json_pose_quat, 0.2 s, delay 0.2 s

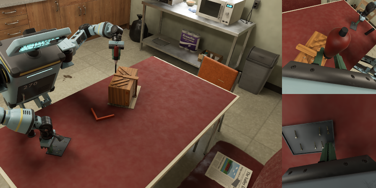R 508 -173 15, 0 0 -100, 63 -77 0, 1. L 321 510 322, 52 -49 -70, -68 -73 1, 33. Base. Camera 1482 -586 1174, -51 63 -59, 73 68 8
{"right": {"position": [0.508, -0.173, 0.015], "rotation": [0.001, 0.942, 0.336, -0.001], "gripper": 0.001}, "left": {"position": [0.321, 0.510, 0.322], "rotation": [0.146, 0.857, -0.338, 0.360], "gripper": 0.033}, "base": [0.000, 0.000, 0.000]}

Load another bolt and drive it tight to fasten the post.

{"right": {"position": [0.508, -0.174, 0.015], "gripper": 0.000}, "left": {"position": [0.321, 0.510, 0.316], "rotation": [0.145, 0.857, -0.338, 0.361], "gripper": 0.023}}
